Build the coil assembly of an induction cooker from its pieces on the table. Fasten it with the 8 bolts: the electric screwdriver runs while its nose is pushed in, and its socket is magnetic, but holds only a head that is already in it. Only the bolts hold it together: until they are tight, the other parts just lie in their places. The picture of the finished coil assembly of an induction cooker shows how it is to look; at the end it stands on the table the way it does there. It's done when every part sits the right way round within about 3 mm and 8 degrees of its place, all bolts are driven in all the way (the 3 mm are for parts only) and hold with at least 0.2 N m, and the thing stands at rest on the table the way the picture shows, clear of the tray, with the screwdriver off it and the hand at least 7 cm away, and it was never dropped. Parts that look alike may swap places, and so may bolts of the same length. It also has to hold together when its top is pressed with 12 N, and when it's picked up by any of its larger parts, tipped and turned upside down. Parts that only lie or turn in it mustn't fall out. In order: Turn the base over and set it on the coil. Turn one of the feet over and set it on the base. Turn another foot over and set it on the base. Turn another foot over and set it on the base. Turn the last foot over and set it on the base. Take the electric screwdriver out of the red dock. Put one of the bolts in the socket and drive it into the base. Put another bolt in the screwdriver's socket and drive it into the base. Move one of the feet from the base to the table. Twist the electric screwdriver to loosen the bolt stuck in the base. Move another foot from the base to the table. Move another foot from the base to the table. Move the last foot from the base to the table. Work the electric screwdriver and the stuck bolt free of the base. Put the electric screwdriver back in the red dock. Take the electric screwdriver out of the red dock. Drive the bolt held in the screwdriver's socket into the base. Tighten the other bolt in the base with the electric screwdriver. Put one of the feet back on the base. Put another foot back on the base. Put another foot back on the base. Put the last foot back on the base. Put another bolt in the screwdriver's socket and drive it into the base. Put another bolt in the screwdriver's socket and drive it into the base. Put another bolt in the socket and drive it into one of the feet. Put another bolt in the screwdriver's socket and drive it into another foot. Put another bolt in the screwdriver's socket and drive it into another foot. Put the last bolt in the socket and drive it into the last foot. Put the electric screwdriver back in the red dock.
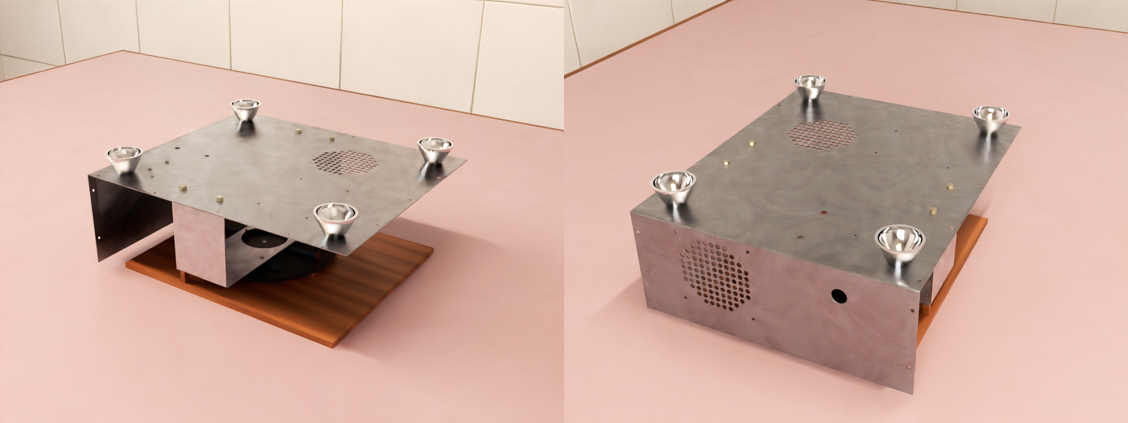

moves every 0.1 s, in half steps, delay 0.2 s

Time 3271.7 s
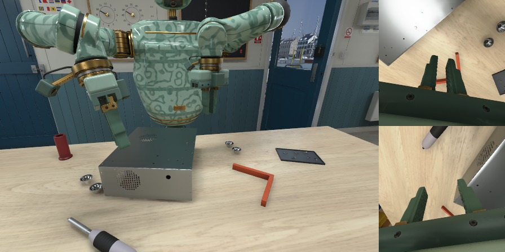C521 R468544328530594482459530586052e398483386 L517541384500600500582500557016e575467424

R494546485507532484500
R492546484507530484500
R492546484509530483500
R492544484508530481500
R491546485508530481500
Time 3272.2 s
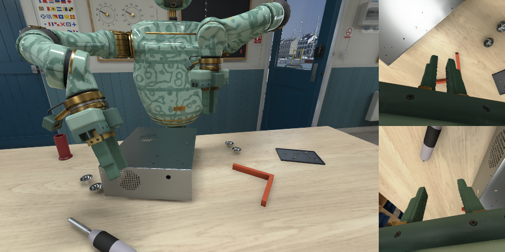C521 R466558323540589479494526596052e396492387 L517541384500600500582500557016e575467424

R491548485509528483500
R491548485510528482500
R492544484510528482500
R492536479510528482500
R489530474510528482500
